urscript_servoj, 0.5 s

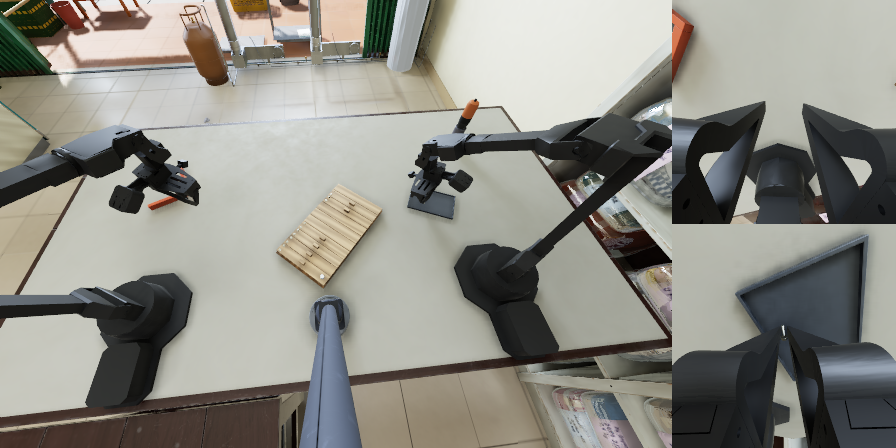R joints 29 9 120 -4 63 -16, 326 -336 28, -16 -15 -98, 73 -68 -1, 6. L joints 28 -14 120 0 74 -1, 302 342 149, 1 0 -100, -48 -88 -1, 34. Head -6 60. Camera -94 -7 652, 50 -5 -87, -10 -100 0
servoj([0.5070, 0.1595, 2.0886, -0.0644, 1.1077, -0.2847]) # right
rq_move(232) # right
servoj([0.4929, -0.2495, 2.0909, -0.0077, 1.2932, -0.0104]) # left
rq_move(125) # left
set_head([-0.0986, 1.0465])

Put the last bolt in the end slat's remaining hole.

servoj([0.5842, 0.1311, 2.1389, -0.2183, 1.0210, -0.8142]) # right
rq_move(249) # right
rq_move(126) # left
